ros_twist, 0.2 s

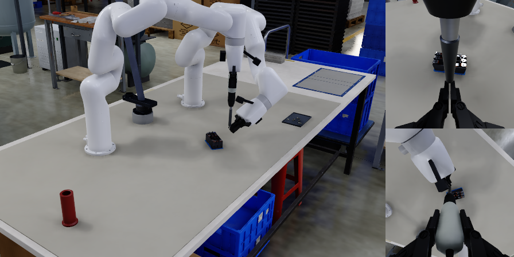R 446 54 277, 0 0 -100, 55 -84 0, 36. L 459 78 66, -41 -72 -56, -87 50 0, 3. Camera 1234 -1352 788, -52 75 -41, 82 58 2

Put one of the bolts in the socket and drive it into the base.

right_twist: {linear: {x: 0.000, y: 0.000, z: -0.003}, angular: {x: 0.00, y: 0.00, z: -0.18}}
right_gripper: {position: 0.000}
left_twist: {linear: {x: 0.000, y: 0.000, z: 0.000}, angular: {x: 0.00, y: 0.00, z: 0.00}}
left_gripper: {position: 0.000}
